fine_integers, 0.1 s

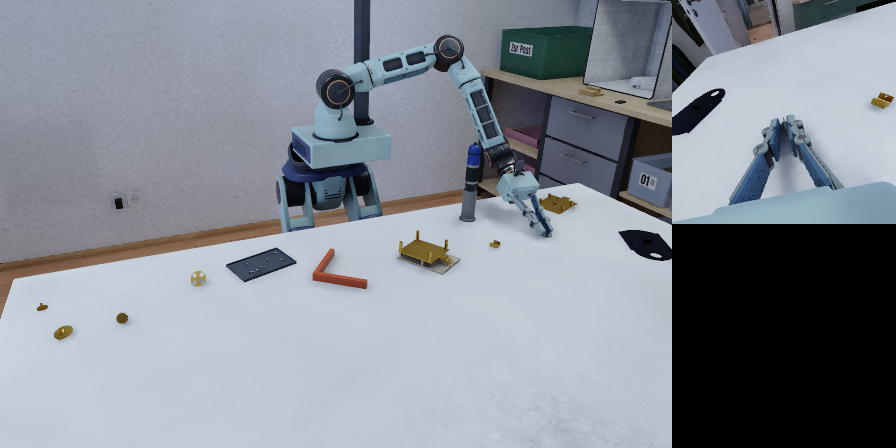R 550 410 20, 88 -5 -47, -4 -100 2, 13. Base. Camera 1584 -582 663, -85 32 -43, 35 94 -1
55028,41028,2043,26554,-415,15993,1300,0,0,0

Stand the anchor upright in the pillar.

55032,41020,1950,26561,-396,15949,1,0,-6,0
